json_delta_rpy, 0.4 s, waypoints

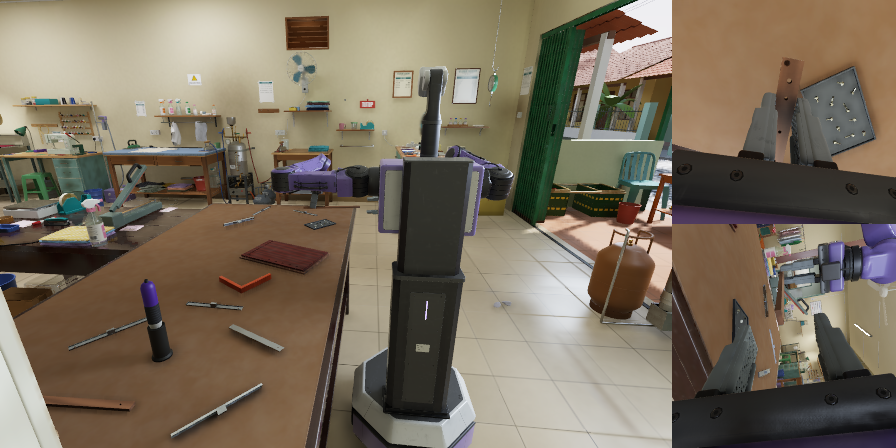R 448 204 136, -18 98 0, 0 0 100, 56. L 399 481 145, -4 21 -98, 98 18 -1, 18. Base. Camera -1135 196 581, 94 11 -33, 11 -99 0

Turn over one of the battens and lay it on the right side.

{"right": {"position": {"x": -10.7, "y": 62.2, "z": -2.3}, "rotation": {"roll": 0.0, "pitch": 0.0, "yaw": -0.4}}, "left": {"position": {"x": -0.1, "y": -0.3, "z": 0.0}, "grip": 0.00}}
